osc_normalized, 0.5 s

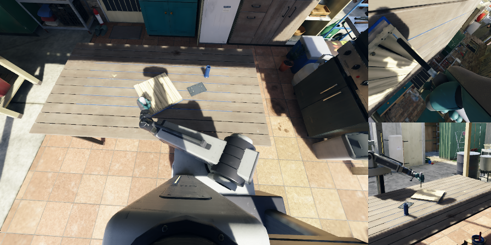R 476 433 147, 93 -35 -8, 32 92 -21, 0, tips 35 65 102, 18 32 74, 5 29 74, -9 26 68, -20 27 70. Base. Camera 9 175 884, 36 1 -93, 3 -100 0

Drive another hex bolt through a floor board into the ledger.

[-0.007, -0.006, -0.009, 0.000, -0.030, 0.001, 1.00, 0.000, 0.000, 0.000, 0.000, 0.000, 0.000, 0.000, 0.000, 0.000, 0.000, 0.000, 0.000, 0.000, 0.000, 0.000, 0.000, 0.000, 0.000]
